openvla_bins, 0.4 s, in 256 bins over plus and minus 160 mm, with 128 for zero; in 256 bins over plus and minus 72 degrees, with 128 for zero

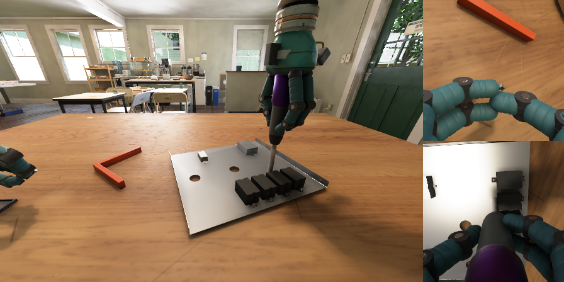R 134 -39 304, 1 91 41, 35 38 -86, 19, tips 0 -18 145, 12 17 146, -12 19 147. L -322 65 269, 50 67 55, 85 -28 -44, 0, tips 0 5 129, 12 -4 130, -12 -3 130. Base. Head 0 24. Camera 238, 0 -91 -41

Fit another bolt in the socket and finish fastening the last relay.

127 131 128 128 128 128 9 128 128 128 128 128 128 128 128 128 160 119 134 133 146 122 0 128 128 128 128 128 128 128 128 128 128 128 128 128 128
